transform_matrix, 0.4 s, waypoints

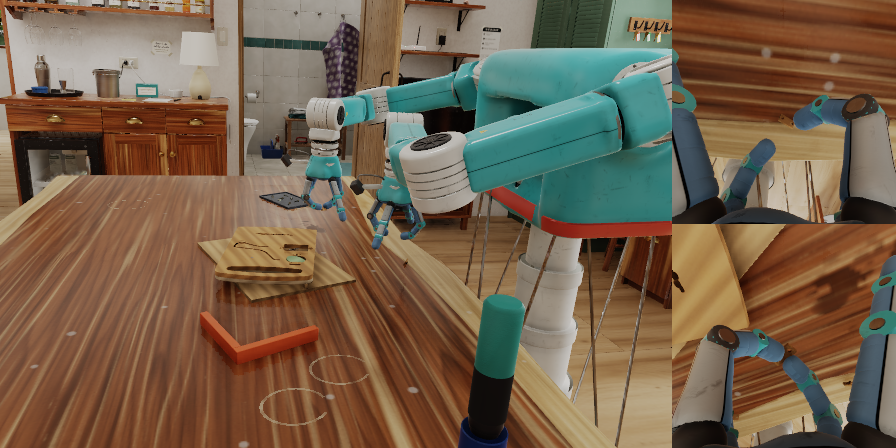R 451 -211 830, -1 -1 -100, -91 -42 1, 5, tips 0 -9 111, 89 0 115, 0 9 111, -87 0 116. L 322 -40 823, 0 0 -100, 83 -56 0, 26, tips 0 19 111, 96 0 109, 0 -20 111, -96 0 109. Base. Camera 577 951 1166, -13 -94 -30, -99 12 5
right matrix: 0.416 -0.909 -0.009 0.451 -0.909 -0.416 -0.005 -0.211 0.001 0.010 -1.000 0.830; gripper: 0.005; thumb: 0.000 -0.009 0.111; index: 0.089 0.000 0.115; middle: 0.000 0.009 0.111; ring: -0.087 0.000 0.116
left matrix: 0.562 0.827 0.003 0.322 0.827 -0.562 0.000 -0.040 0.002 0.002 -1.000 0.823; gripper: 0.026; thumb: 0.000 0.019 0.111; index: 0.096 0.000 0.109; middle: 0.000 -0.020 0.111; ring: -0.096 0.000 0.109
base: 0.000 0.000 0.000

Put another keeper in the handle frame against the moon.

right matrix: 0.075 -0.997 0.000 0.504 -0.997 -0.075 -0.004 -0.131 0.004 0.000 -1.000 0.826; gripper: 0.000; thumb: 0.000 -0.007 0.109; index: 0.090 0.000 0.113; middle: 0.000 0.005 0.108; ring: -0.086 0.000 0.116
left matrix: 0.467 0.884 -0.008 0.287 0.884 -0.467 -0.003 -0.052 -0.006 -0.006 -1.000 0.814; thumb: 0.000 0.020 0.111; index: 0.095 0.000 0.109
